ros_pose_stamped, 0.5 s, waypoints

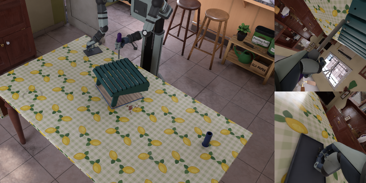R 496 -238 2, 0 0 -100, 66 -75 0, 0, tips 15 34 89, 16 45 90, 6 38 53, -9 36 47. L 630 209 317, 94 34 -9, -34 94 7, 0, tips 30 -53 87, 17 -30 59, 5 -29 58, -8 -27 54. Base. Camera 1823 1338 1449, -58 -44 -69, -65 75 7
right_pose: {position: {x: 0.4956, y: -0.2382, z: 0.0020}, orientation: {x: -0.935, y: -0.354, z: 0.002, w: 0.000}}
right_gripper: {position: 0.0000}
right_thumb: {thumb_x: 0.0148, thumb_y: 0.0337, thumb_z: 0.0892}
right_index: {index_x: 0.0159, index_y: 0.0447, index_z: 0.0904}
right_middle: {middle_x: 0.0055, middle_y: 0.0376, middle_z: 0.0526}
right_ring: {ring_x: -0.0090, ring_y: 0.0358, ring_z: 0.0471}
left_pose: {position: {x: 0.6299, y: 0.2091, z: 0.3171}, orientation: {x: -0.103, y: 0.731, z: 0.141, w: 0.660}}
left_gripper: {position: 0.0000}
left_thumb: {thumb_x: 0.0296, thumb_y: -0.0528, thumb_z: 0.0866}
left_index: {index_x: 0.0167, index_y: -0.0301, index_z: 0.0585}
left_middle: {middle_x: 0.0047, middle_y: -0.0292, middle_z: 0.0579}
left_ring: {ring_x: -0.0077, ring_y: -0.0267, ring_z: 0.0536}
base: {forward: 0.0000, left: 0.0000, turn_left: 0.000}

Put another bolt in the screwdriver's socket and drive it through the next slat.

right_pose: {position: {x: 0.4959, y: -0.2387, z: 0.0161}, orientation: {x: -0.935, y: -0.354, z: 0.002, w: 0.000}}
right_gripper: {position: 0.0001}
right_thumb: {thumb_x: 0.0148, thumb_y: 0.0374, thumb_z: 0.0875}
right_index: {index_x: 0.0169, index_y: 0.0406, index_z: 0.0884}
right_middle: {middle_x: 0.0055, middle_y: 0.0374, middle_z: 0.0529}
right_ring: {ring_x: -0.0091, ring_y: 0.0358, ring_z: 0.0470}
left_pose: {position: {x: 0.6295, y: 0.2092, z: 0.3176}, orientation: {x: -0.103, y: 0.732, z: 0.140, w: 0.659}}
left_thumb: {thumb_x: 0.0285, thumb_y: -0.0539, thumb_z: 0.0860}
left_index: {index_x: 0.0176, index_y: -0.0381, index_z: 0.0475}
left_middle: {middle_x: 0.0043, middle_y: -0.0382, middle_z: 0.0508}
left_ring: {ring_x: -0.0088, ring_y: -0.0356, ring_z: 0.0436}
base: {forward: 0.0001, left: 0.0001, turn_left: 0.000}
